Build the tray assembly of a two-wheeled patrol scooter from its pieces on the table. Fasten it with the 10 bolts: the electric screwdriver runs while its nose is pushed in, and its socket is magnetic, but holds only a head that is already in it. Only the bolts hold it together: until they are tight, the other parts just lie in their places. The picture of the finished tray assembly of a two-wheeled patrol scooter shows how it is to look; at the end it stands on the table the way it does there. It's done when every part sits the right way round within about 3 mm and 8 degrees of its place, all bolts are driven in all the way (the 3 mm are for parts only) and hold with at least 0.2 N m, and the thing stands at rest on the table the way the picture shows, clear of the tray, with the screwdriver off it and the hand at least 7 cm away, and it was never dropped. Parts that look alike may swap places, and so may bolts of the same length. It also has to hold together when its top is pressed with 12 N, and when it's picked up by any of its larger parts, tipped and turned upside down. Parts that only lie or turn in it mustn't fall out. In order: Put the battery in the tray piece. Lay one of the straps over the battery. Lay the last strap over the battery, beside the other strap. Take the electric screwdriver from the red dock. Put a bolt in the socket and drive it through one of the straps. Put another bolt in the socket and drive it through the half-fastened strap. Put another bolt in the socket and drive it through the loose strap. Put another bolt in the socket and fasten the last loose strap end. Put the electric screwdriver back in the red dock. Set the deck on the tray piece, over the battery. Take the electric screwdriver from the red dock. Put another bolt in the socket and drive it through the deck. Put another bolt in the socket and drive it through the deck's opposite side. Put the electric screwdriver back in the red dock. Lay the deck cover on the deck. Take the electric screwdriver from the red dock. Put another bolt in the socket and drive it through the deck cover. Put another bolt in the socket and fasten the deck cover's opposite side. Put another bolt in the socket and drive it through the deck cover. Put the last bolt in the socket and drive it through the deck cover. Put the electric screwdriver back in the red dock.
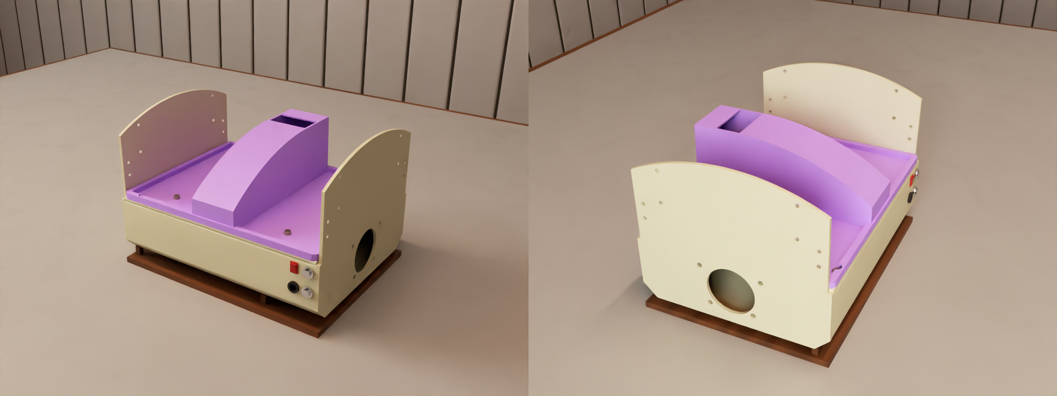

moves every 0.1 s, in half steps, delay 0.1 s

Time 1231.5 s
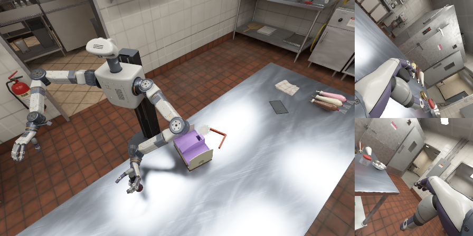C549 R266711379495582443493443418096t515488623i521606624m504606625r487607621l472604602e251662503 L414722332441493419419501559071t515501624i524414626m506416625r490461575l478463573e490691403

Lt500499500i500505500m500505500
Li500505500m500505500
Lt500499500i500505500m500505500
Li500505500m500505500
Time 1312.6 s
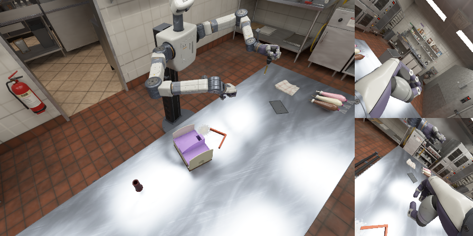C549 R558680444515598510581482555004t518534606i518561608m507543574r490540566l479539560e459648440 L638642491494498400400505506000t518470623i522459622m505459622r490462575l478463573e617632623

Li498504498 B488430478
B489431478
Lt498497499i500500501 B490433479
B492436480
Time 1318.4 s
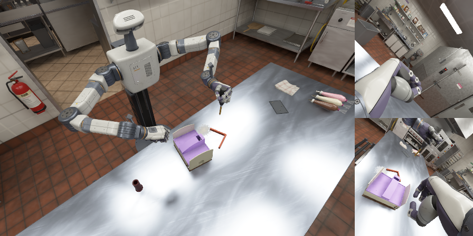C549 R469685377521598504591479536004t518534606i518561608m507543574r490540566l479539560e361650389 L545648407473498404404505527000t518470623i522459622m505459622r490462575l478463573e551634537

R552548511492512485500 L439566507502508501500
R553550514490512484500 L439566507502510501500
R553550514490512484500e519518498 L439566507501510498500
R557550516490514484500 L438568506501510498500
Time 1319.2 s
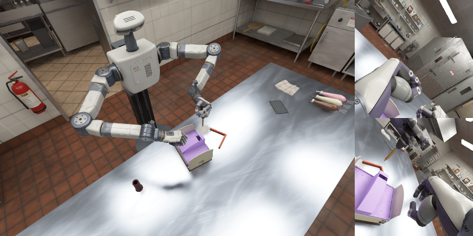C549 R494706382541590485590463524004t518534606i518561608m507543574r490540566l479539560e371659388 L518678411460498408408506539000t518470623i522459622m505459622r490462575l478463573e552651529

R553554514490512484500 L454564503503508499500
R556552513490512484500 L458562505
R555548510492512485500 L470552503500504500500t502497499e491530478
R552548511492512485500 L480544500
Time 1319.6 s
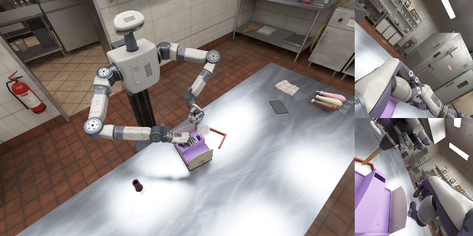C549 R506717385550583476587454519004t518534606i518561608m507543574r490540566l479539560e379672390 L508692412456498410410505544000t519470623i522459622m505459622r490462575l478463573e550660524

R547544509491512487500 L491536500
R539540507493512488500 L496530503503500499500
R527528504495508491500 L501520503
R515518501497506496500 L499512502
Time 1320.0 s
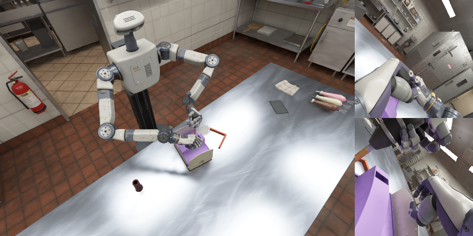C549 R516726387555577468583447515004t518534606i518561608m507543574r490540566l479539560e387693400 L507700412455498411411505545000t519470623i522459622m505459622r490462575l478463573e548665521

R508508497 L499506502
hold
R498500499498500499500
hold
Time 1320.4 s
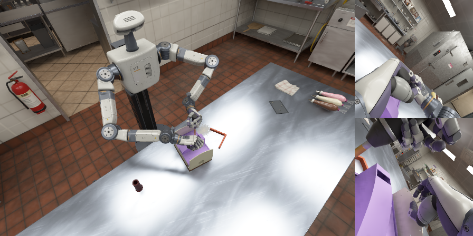C549 R517728387555576466583446514004t518534606i518561608m507543574r490540566l479539560e389698404 L507701412455498411411505545000t519470623i522459622m505459622r490462575l478463573e548666521

hold
hold
R500500500
hold
hold
hold
hold
hold
hold
hold
Lt501497500
hold
hold
Lt502497499
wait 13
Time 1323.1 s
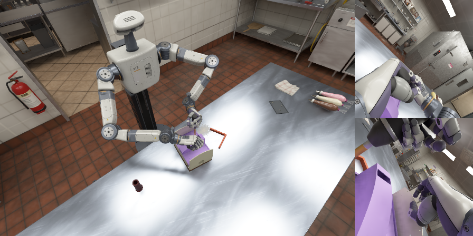C549 R517728387555576466583446514004t518534606i518561608m507543574r490540566l479539560e389698404 L507701412455498411411505545000t519470623i522459622m505459622r490462575l478463573e548666521

hold
hold
hold
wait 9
L498500499
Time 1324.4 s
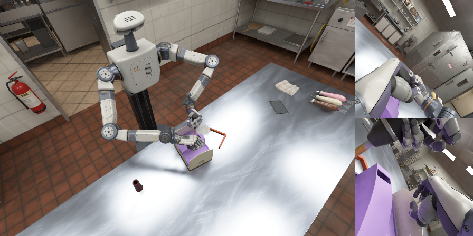C549 R517728387555576466583446514004t518534606i518561608m507543574r490540566l479539560e389698404 L507701412455498411411505545000t519470623i522459622m505459622r490462575l478463573e548666521

L498502499
L500504500
L499504502
L497504501
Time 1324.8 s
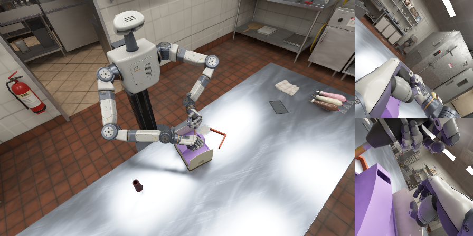C549 R517728387555576466583446514004t518534606i518561608m507543574r490540566l479539560e389698404 L507702412455498411411505545000t519470623i522459622m505459622r490462575l478463573e548667521

hold
L498502499
L500502500
hold
L501502503
hold
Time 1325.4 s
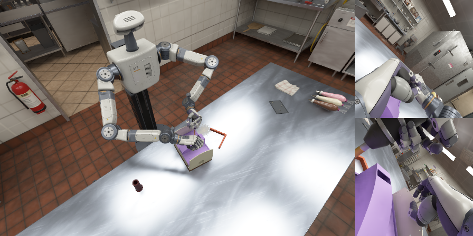C549 R517727387555576466583446514004t518534606i518561608m507543574r490540566l479539560e389698404 L506702412455498411411506545000t519470623i522459622m505459622r490462575l478463573e548667521

L499502502
hold
hold
hold
hold
hold
hold
hold
Lt501498500
hold
hold
Lt501497499
Li498504498
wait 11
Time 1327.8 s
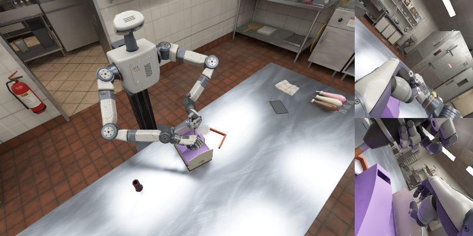C549 R517727387555576466583446514004t518534606i518561608m507543574r490540566l479539560e389698404 L506703412455498411411506545000t518470623i522459622m505459622r490462575l478463573e548667521

hold
hold
hold
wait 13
L500500500
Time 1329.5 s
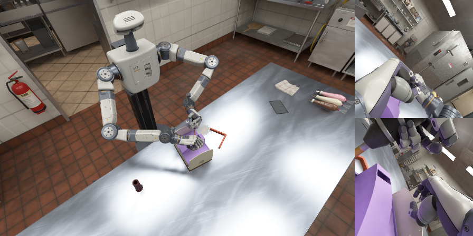C549 R517727387555576466583446514004t518534606i518561608m507543574r490540566l479539560e389698404 L506703412455498411411506545000t518470623i522459622m505459622r490462575l478463573e548667521

L500498500
L500496500
hold
L501494503
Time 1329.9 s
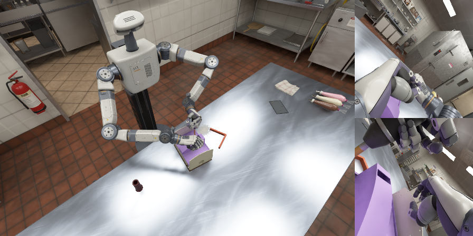C549 R517728387555576466583446514004t518534606i518561608m507543574r490540566l479539560e389698404 L506703412455498411411505545000t518470623i522459622m505459622r490462575l478463573e548667521

hold
L500496500
L501500498
hold
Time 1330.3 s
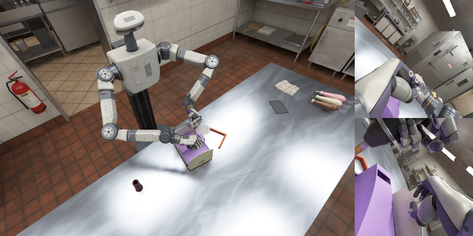C549 R517727387555576466583446514004t518534606i518561608m507543574r490540566l479539560e389698404 L506702412455498411411505545000t518470623i522459622m505459622r490462575l478463573e548667521

hold
L499500502
hold
L500502500
hold
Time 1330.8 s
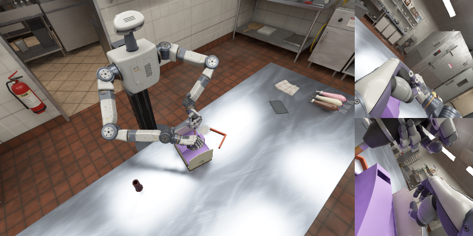C549 R517727387555576466583446514004t518534606i518561608m507543574r490540566l479539560e389698404 L506702412455498411411505545000t518470623i522459622m505459622r490462575l478463573e548668521

L500500500
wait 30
Lt502497499
hold
hold
hold
hold
L500500500
hold
L500502500
L500502500
hold
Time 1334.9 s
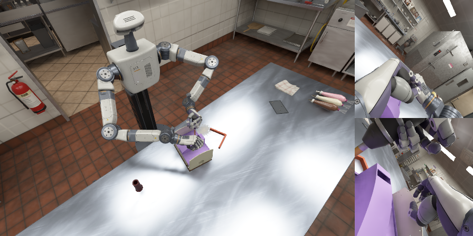C549 R517728387555576466583446514004t518534606i518561608m507543574r490540566l479539560e389698404 L506703412455498411411505545000t519470623i522459622m505459622r490462575l478463573e548668521

L500500500
L498502499
L497502501
hold
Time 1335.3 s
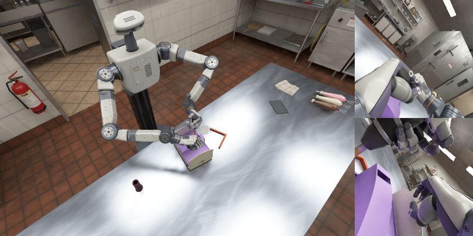C549 R517728387555576466583446514004t518534606i518561608m507543574r490540566l479539560e389698404 L506704412455498411411505545000t519470623i522459622m505459622r490462575l478463573e548668521

hold
hold
hold
hold
Lt501497500
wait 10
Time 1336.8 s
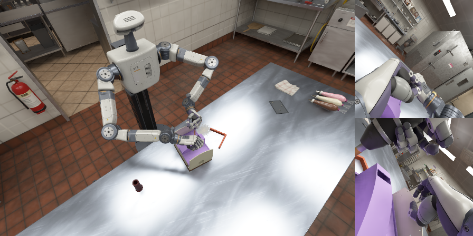C549 R517728387555576466583446514004t518534606i518561608m507543574r490540566l479539560e389698404 L506704412455498411411506545000t518471623i522459622m505459622r490462575l478463573e547668521

hold
hold
hold
hold
Lt502496499
hold
hold
Lt502497499
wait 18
L500500500
L500502500
L500504500
L500506500
L501508498
L501510498
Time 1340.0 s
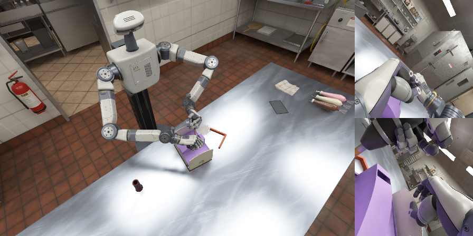C549 R517727387555576466583446515004t518534606i518561608m507543574r490540566l479539560e389698404 L506704412455498411411506545000t519470623i522459622m505459622r490462575l478463573e547668521

L501512498
L500512500
hold
L500510500
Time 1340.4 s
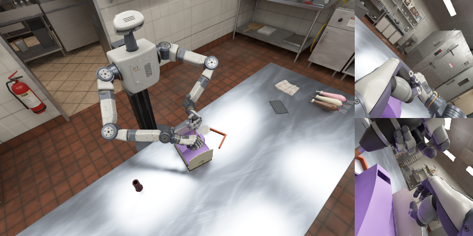C549 R517727387555576466583446515004t518534606i518561608m507543574r490540566l479539560e389698404 L506705412455499411411506545000t519470623i522459622m505459622r490462574l478463573e547669520

L502512501
L502512501
hold
hold
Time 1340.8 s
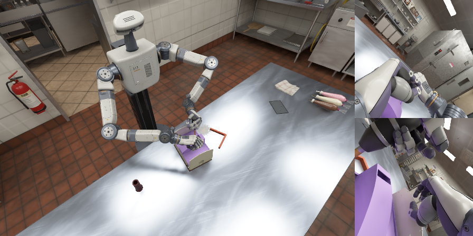C549 R517727387555576466583446515004t518534606i518561608m507543574r490540566l479539560e389698404 L506705412455499411411506545000t519470623i522459622m505459622r490462574l479463573e547669520

L500510500
hold
L500510500
hold
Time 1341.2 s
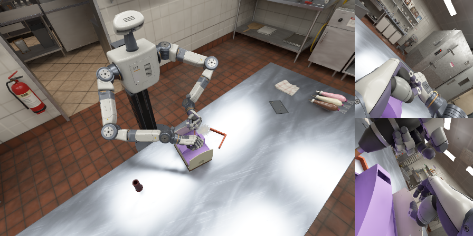C549 R517727387555576466583446515004t518534606i518561608m507543574r490540566l479539560e389698404 L506705412455500411411506545000t519470623i522459622m505459622r490462574l479463573e547669520

hold
hold
L500510500
hold
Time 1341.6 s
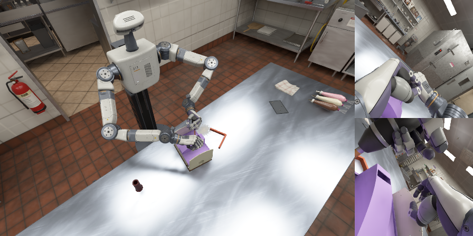C549 R517727387555576466583446515004t518534606i518561608m507543574r490540566l479539560e389698404 L506706412455500411411506545000t519470623i522459622m505459622r490462574l479463573e547669520

hold
hold
hold
hold
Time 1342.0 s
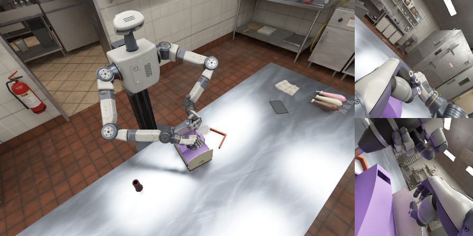C549 R517727387555576466583446515004t518534606i518561608m507543574r490540566l479539560e389698404 L506706412455500411411506545000t519470623i522459622m505459622r490462574l479463573e547669520

hold
hold
hold
L500510500
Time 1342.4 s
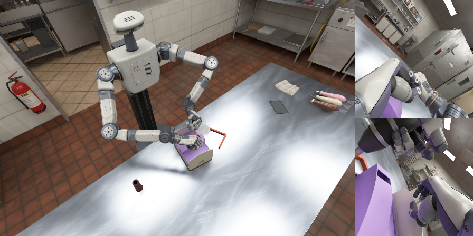C549 R517727387555576466583446515004t518534606i518561608m507543574r490540566l479539560e389698404 L506706412455500411411506545000t519470623i522459622m505459622r490462574l479463573e547669520

hold
hold
L500510500t501497499
hold
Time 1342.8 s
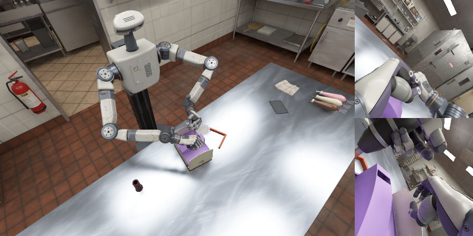C549 R517727387555576466583446515004t518534606i518561608m507543574r490540566l479539560e389698404 L506706412455500411411506545000t519470623i522459622m505459622r490462574l479463573e547669520

Lt501497500
hold
hold
hold
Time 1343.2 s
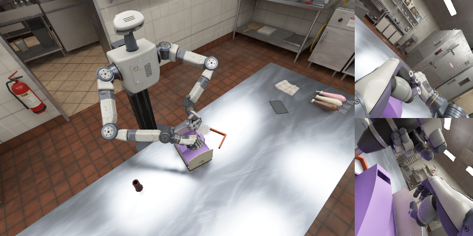C549 R517727387555576466583446515004t518534606i518561608m507543574r490540566l479539560e389698404 L506706412455500411411506545000t519471623i522459622m505459622r490461575l479463573e547669520

hold
hold
hold
hold
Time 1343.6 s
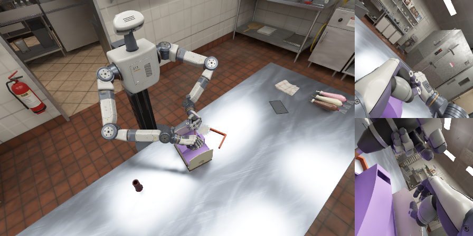C549 R517727387555576466583446515004t518534606i518561608m507543574r490540566l479539560e389698404 L506706412455500411411506545000t519471623i522459622m505459622r490461575l479463573e547669520

hold
hold
hold
hold
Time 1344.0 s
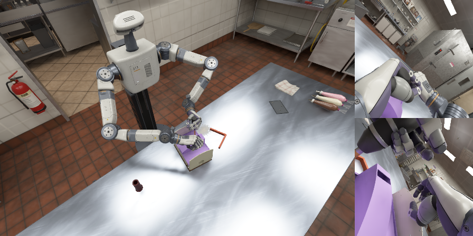C549 R517727387555576466583446515004t518534606i518561608m507543574r490540566l479539560e389698404 L506706412455500411411506545000t519471623i522459622m505459622r490461575l479463573e547669520

hold
hold
hold
hold
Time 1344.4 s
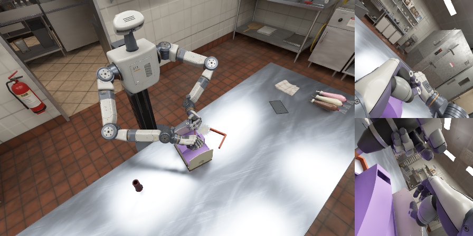C549 R517727387555576466583446515004t518534606i518561608m507543574r490540566l479539560e389698404 L506706412455500411411506545000t519471623i522459622m505459622r490461575l479463573e547669520

hold
hold
hold
hold
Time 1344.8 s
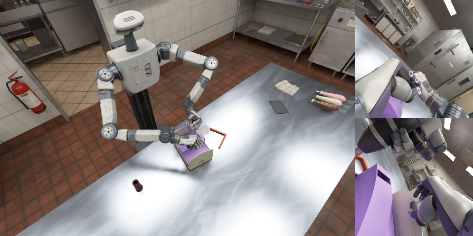C549 R517727387555576466583446515004t518534606i518561608m507543574r490540566l479539560e389698404 L506706412455500411411506545000t519471623i522459622m505459622r490461575l479463573e547669520

hold
hold
hold
hold
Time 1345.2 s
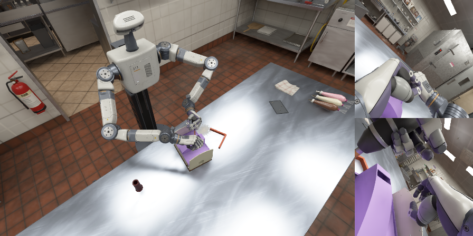C549 R517727387555576466583446515004t518534606i518561608m507543574r490540566l479539560e389698404 L506706412455500411411506545000t519471623i522459622m505459622r490461575l479463573e547669520

hold
hold
hold
hold
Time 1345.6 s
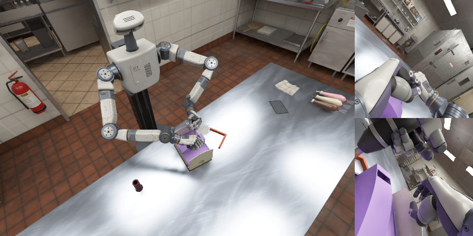C549 R517727387555576466583446515004t518534606i518561608m507543574r490540566l479539560e389698404 L506706412455500411411506545000t519471623i522459622m505459622r490461575l479463573e547669520

hold
hold
hold
hold
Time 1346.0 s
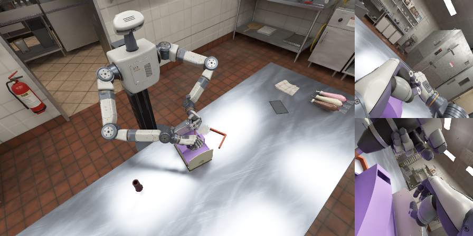C549 R517727387555576466583446515004t518534606i518561608m507543574r490540566l479539560e389698404 L506706412455500411411506545000t519471623i522459622m505459622r490461575l479463573e547669520

hold
hold
hold
hold
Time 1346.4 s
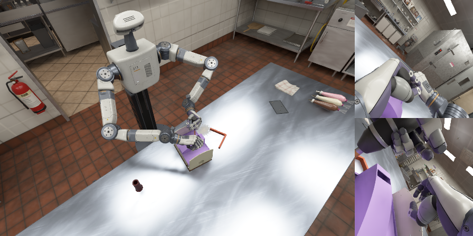C549 R517727387555576466583446515004t518534606i518561608m507543574r490540566l479539560e389698404 L506706412455500411411506545000t519471623i522459622m505459622r490461575l479463573e547669520

hold
hold
hold
hold
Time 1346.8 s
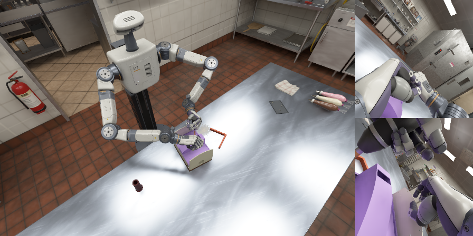C549 R517727387555576466583446515004t518534606i518561608m507543574r490540566l479539560e389698404 L506706412455500411411506545000t519471623i522459622m505459622r490461575l479463573e547669520

hold
hold
hold
hold
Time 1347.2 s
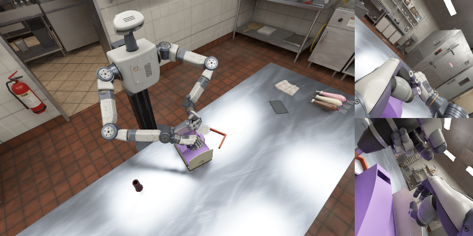C549 R517727387555576466583446515004t518534606i518561608m507543574r490540566l479539560e389698404 L506706412455500411411506545000t519471623i522459622m505459622r490461575l479463573e547669520

hold
L500508500
L502504501
L502498501
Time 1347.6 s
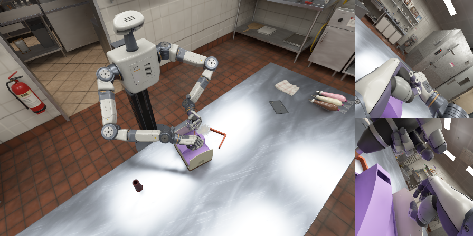C549 R517727387555576466583446515004t518534606i518561608m507543574r490540566l479539560e389698404 L506706412455500411411506545000t519471623i522459622m505459622r490461575l479463573e547669520

L501490503
L503484504t502496499e501490503
L501478503
L501478503
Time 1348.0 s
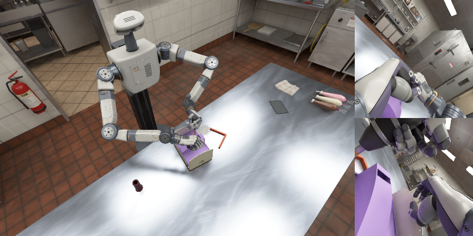C549 R517728387555576466583446514004t518534606i518561608m507543574r490540566l479539560e389698404 L506704412455499411411505545000t519471623i522459622m505459622r490461575l478463573e547668521

L500484500500500500500
L501490498
hold
hold
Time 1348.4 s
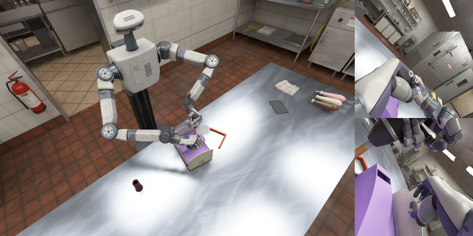C549 R517727387555576466583446514004t518534606i518561608m507543574r490540566l479539560e389697404 L507701412455498411411505545000t519470623i522459622m505459622r490461575l478463573e548666521

hold
hold
hold
hold
